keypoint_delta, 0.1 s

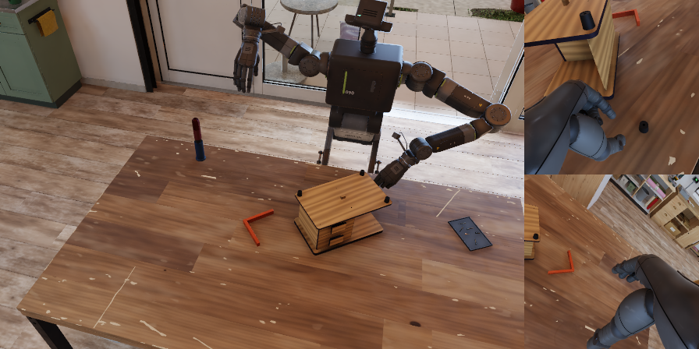R -46 819 1369, 0 100 0, -27 0 -96, 96, tips 15 -12 123, 21 106 124, 4 106 125, -13 107 122, -28 104 102. L 468 1240 1272, -30 91 30, 71 0 71, 15, tips 15 -26 124, 15 -68 125, 6 -43 74, -10 -40 66, -22 -39 60. Base. Camera 2065, -1 69 73, 100 1 0

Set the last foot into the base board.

R500500500500500500500500500t500500500 L496507504t500500500i500500500m500500500r500500500l500500500 B500500500
